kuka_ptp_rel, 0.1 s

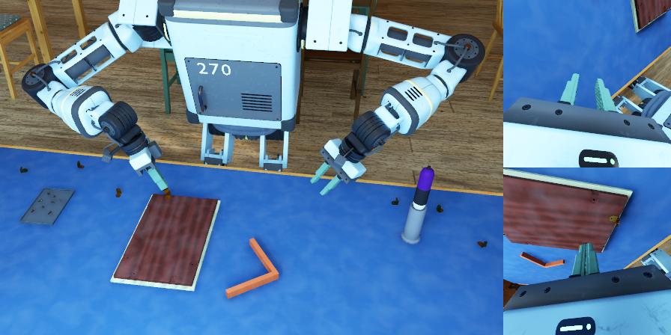R joints 63 54 -64 127 72 -71 -48, 348 -148 104, -1 43 -90, -93 -35 -15, 0. L joints 39 85 -52 134 86 -48 2, 277 264 98, 1 -51 -86, -62 -68 40, 31. Torso joints 459. Base. Camera 1293 247 878, -80 -13 -59, -16 99 0

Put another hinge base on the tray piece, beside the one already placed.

R: PTP_REL {A1 1.52, A2 -0.32, A3 -1.76, A4 0.20, A5 -1.57, A6 -2.50, A7 -7.62}
L: PTP_REL {A1 -1.05, A2 3.08, A3 -0.59, A4 0.23, A5 -1.32, A6 0.59, A7 4.58}
